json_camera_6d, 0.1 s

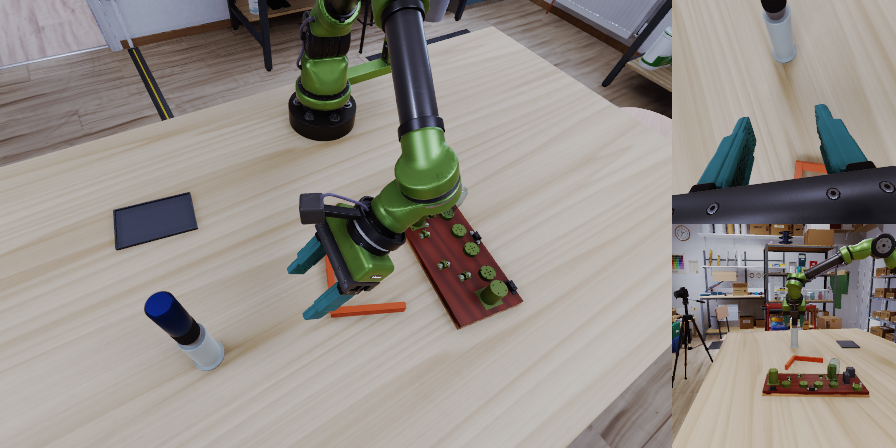R -38 87 463, -61 61 51, -36 -78 50, 58. Camera 588, 7 -56 -83
{"arm": {"position": [-0.038, 0.087, 0.463], "rotation": [-0.706, -0.120, -0.698, -0.364, -0.784, 0.503], "gripper": 0.058}}

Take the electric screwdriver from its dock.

{"arm": {"position": [-0.083, 0.100, 0.460], "rotation": [-0.643, -0.181, -0.744, -0.364, -0.783, 0.505], "gripper": 0.058}}
